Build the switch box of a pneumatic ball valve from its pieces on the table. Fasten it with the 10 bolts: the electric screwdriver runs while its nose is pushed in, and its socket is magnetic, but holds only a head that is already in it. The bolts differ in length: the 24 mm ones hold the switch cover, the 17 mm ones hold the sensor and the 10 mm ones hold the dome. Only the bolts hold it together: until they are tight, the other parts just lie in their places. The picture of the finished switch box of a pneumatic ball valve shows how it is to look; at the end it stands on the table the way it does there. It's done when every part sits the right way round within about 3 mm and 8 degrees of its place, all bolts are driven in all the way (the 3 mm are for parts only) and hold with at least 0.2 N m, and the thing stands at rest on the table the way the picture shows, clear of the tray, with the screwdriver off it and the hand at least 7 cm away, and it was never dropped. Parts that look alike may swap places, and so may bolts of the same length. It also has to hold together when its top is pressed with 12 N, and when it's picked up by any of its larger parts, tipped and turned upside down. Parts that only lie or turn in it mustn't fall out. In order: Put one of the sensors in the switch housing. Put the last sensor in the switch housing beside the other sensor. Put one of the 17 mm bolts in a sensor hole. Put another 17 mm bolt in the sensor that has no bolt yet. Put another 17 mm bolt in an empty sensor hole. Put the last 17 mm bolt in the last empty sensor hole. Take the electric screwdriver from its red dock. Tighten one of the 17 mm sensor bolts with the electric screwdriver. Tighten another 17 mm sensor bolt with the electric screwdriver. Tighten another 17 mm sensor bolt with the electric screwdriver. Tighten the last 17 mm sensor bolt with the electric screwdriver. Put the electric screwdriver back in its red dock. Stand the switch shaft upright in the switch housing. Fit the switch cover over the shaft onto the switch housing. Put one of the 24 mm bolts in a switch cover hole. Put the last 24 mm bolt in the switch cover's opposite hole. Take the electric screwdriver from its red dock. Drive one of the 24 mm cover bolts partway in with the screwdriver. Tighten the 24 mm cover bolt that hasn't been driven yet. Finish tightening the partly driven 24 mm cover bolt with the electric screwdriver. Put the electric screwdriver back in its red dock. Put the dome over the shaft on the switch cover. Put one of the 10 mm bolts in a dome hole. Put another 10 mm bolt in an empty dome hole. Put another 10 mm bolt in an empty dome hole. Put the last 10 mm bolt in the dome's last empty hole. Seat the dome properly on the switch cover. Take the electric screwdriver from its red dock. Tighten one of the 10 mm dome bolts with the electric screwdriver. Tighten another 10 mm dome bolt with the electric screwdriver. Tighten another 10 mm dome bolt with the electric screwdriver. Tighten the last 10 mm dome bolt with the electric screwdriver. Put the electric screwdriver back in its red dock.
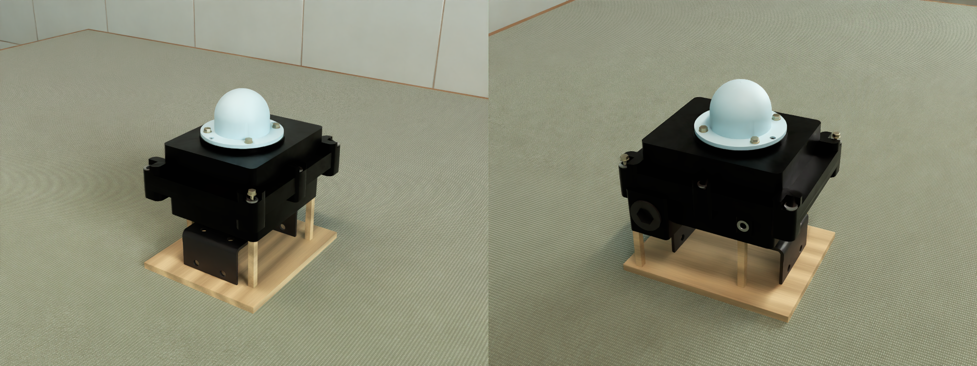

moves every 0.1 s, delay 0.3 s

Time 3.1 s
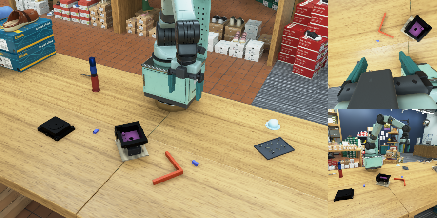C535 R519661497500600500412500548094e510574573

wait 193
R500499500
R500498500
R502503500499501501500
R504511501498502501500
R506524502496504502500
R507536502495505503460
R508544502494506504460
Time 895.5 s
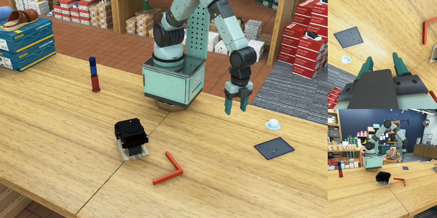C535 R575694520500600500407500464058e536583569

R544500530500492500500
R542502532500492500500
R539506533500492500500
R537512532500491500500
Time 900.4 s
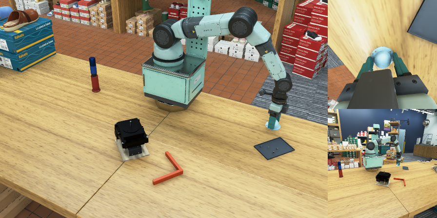C535 R631746564500600500442500419058e581624577

R500500500500500500460
R500500500500500500460
hold
R500500500500500500460
R500500500500500500490
R500500500500500500490
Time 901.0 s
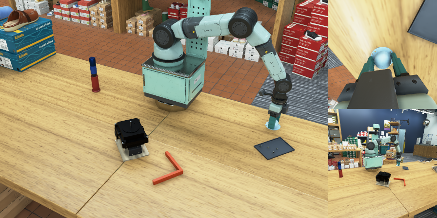C535 R631746564500600500442500419045e581624577

R500500500500500500490
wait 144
R500499500
R500496500
R499492499
R496485497500498500500
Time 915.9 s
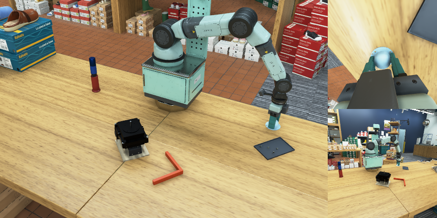C535 R631746564500600500442500419045e581624577

R492476495501496500500
R488466492501495500500
R483459490500493501500
R480455488500492501500
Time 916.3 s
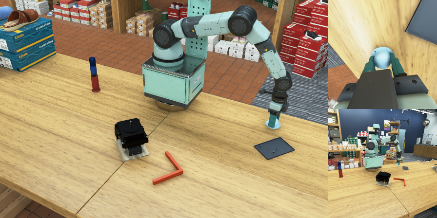C535 R630741563500600500443500418045e578618576

R479453488500491500500
R478454487500491500500
R476458486500491501500
R472466481500491501500
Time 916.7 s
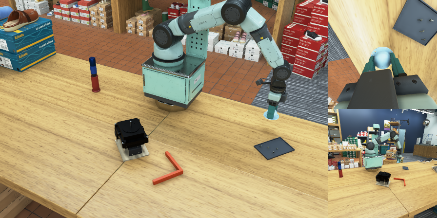C535 R622723559500600500452500412045e567603574

R469477476500491500500
R464487472501491500500
R459495470501492501500
R457499470500492500500
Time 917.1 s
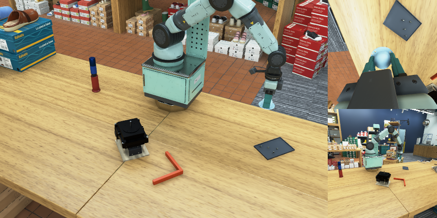C535 R611707551500600500465500406045e553592571

R456500472500491500500
R453501474500491500500
R451501476500491500500
R450500477500491500500
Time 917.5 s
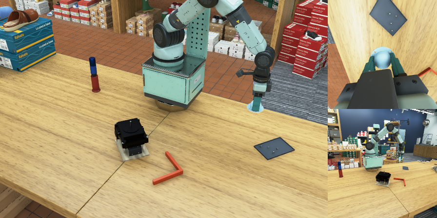C535 R594705539500600500477500403045e540588565

R448499478500491501500
R449500481500492501500
R447500483499492500500
R448500485500491500500
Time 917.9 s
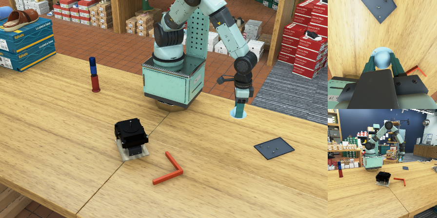C535 R575705529500600500489500401045e529586561

R448500486500491501500
R449500488500491501500
R446499490500491500500
R447499492500491500500
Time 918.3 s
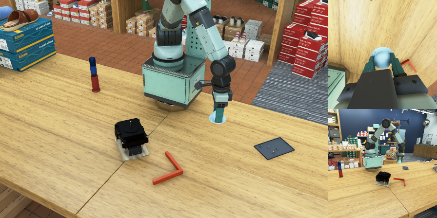C535 R550705521500600500504500400045e511584559

R446499494500491500500
R447499497500491500500
R446499499500491500500
R445500500500491501500
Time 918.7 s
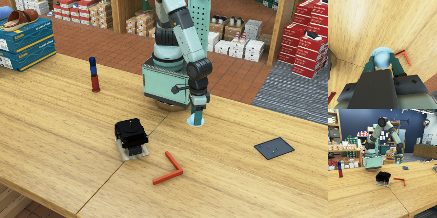C535 R527705517500600500518500402045e496583561

R444500502500491501500
R445500505500491500500
R445500507500490500500
R445500508500490500500
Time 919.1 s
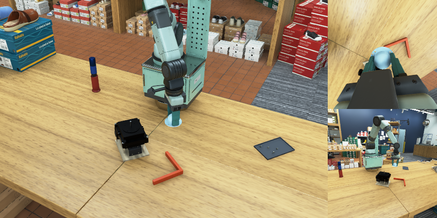C535 R503704517500600500531500405045e482583565

R450501508500491500500
R456504510500492501500
R463508510500493501500
R475513507500495500500
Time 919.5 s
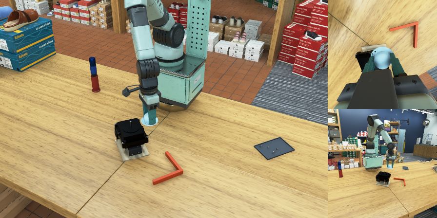C535 R483704519500600500543500410045e471583571

R485516504500497500500e492509495
R494517501
R499515499
R500511499
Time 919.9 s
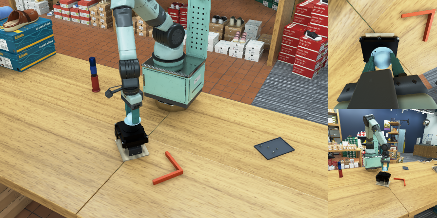C535 R466709523500600500552500415045e461587574

R499506500
R500503500
hold
hold
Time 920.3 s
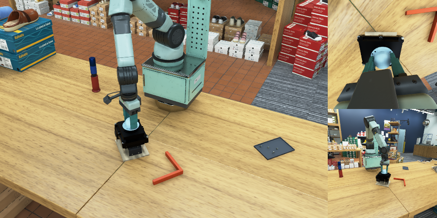C535 R465714523500600500553500415045e461590571

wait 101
R500500500500499500500
R500502501
R499503501500499500500
R499503500
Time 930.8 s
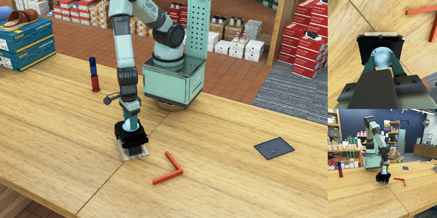C535 R465715523500600500553500415045e461590570

R500502500
R500502500
R500502501
hold
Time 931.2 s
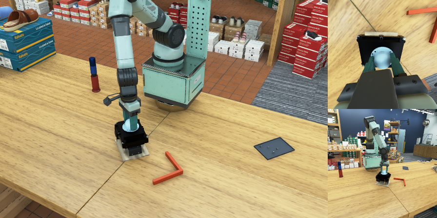C535 R465716523500600500554500416045e460591570

R500502501500500501514
R500501501501500501511
R500501500501500500500
hold
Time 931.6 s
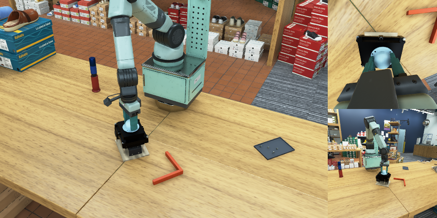C535 R465716523500600500554500416045e460591570

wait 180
R500499500
R500497500
R500494500
R500490500
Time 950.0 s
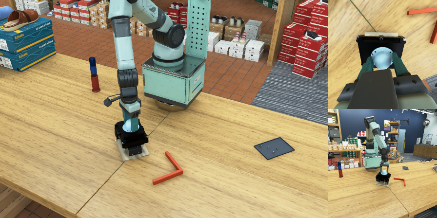C535 R465717523499600501554501416056e461591569

R500486500
R503484500499502501500
R508484499499506502500
R516487496498509503500
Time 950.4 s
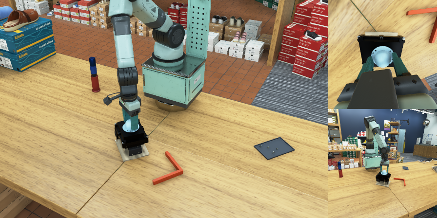C535 R465714523499600501554501416056e461589571

R522492495498512504468
R528495495498515505500
R532498495498517505500
R534500496498518506500
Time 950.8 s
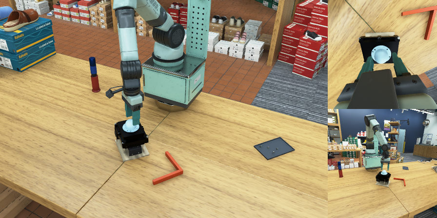C535 R470707522496600499545501411056e470583572

R535500496498518506500
R534500496499518506500
R534500496500518506500
R534500497500517506500
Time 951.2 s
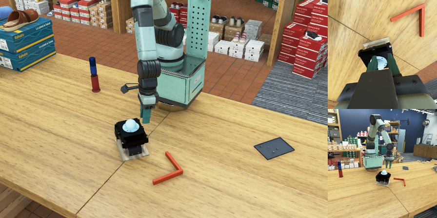C535 R484706520487599498521500402024e486581567

R536500498500518507500
R536501499501518507500
R536500499501518506500
R535500499501517506500
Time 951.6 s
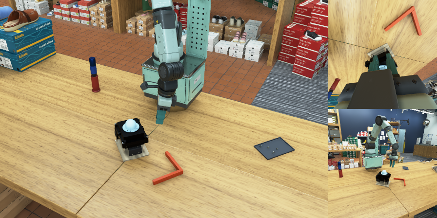C535 R499706519478598502495501400024e501582562

R537500499502518506500
R536500500502518506500
R536499500502517505500
R537499500503517505500
